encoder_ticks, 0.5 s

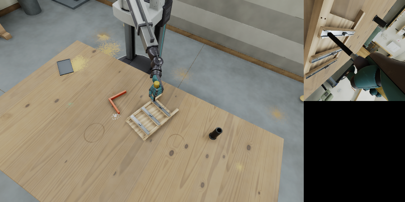R joints -50 72 129 -97 -22 7, 628 516 144, 98 -17 -13, 13 96 -23, 0, tips 36 64 103, 19 32 73, 5 29 74, -8 26 68, -20 28 67. Torso joints 660. Base. Camera 1118 742 943, -50 -21 -84, -49 87 7
1477,2867,129,948,1796,2125,0,36,64,103,19,32,73,5,29,74,-8,26,68,-20,28,67,660,0,0,2048

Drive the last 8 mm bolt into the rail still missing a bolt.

1478,2868,129,955,1797,2121,0,34,65,101,20,31,68,6,29,74,-8,27,59,-18,29,53,660,0,0,2048
